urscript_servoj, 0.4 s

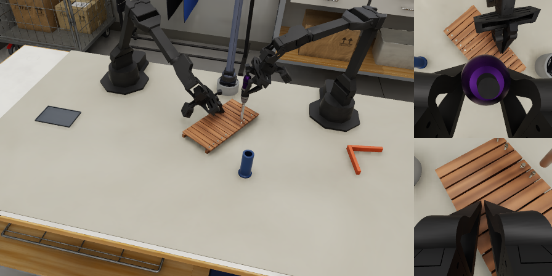R joints 60 25 102 53 44 -97, 204 8 35, -32 55 -77, 87 50 0, 4. L joints 61 -4 107 8 51 -18, 247 93 182, 12 -44 -89, -96 -26 0, 29. Camera 1261 138 887, -72 -12 -69, -21 98 4
servoj([1.0497, 0.4431, 1.7804, 0.9291, 0.7669, -1.6923]) # right
rq_move(239) # right
servoj([1.0577, -0.0697, 1.8667, 0.1416, 0.8938, -0.3107]) # left
rq_move(141) # left

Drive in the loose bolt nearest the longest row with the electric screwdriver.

rq_move(158) # left
